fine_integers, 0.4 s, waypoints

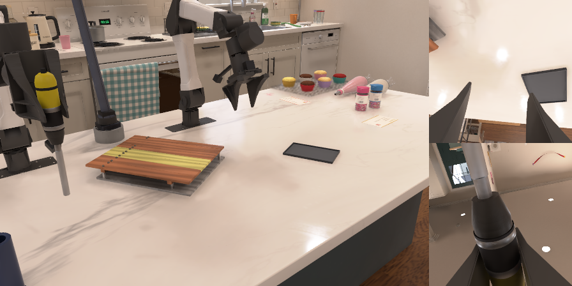R 579 -291 1042, 100 4 2, -4 100 -1, 31. L 353 307 896, 44 -6 -90, 14 99 1, 60. Camera 1176 -420 1209, -75 55 -37, 60 80 -3
57901,-29064,104232,-398,15532,275,3147,35271,30734,89560,1953,26737,-360,5978

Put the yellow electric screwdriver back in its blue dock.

59177,-37093,104453,1064,15498,-1207,2165,35266,30736,89560,1933,26645,-490,5978
